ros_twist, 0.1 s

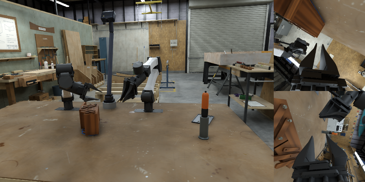R 388 76 188, -35 84 -42, -28 33 90, 40. L 303 182 142, 76 -49 -43, 37 86 -35, 16. Camera 1331 450 419, -96 -17 -21, -17 99 -3

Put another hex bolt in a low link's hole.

right_twist: {linear: {x: 0.000, y: 0.000, z: 0.000}, angular: {x: 0.00, y: 0.00, z: 0.00}}
right_gripper: {position: 0.040}
left_twist: {linear: {x: -0.019, y: 0.227, z: -0.035}, angular: {x: -0.24, y: 0.72, z: 1.28}}
left_gripper: {position: 0.016}
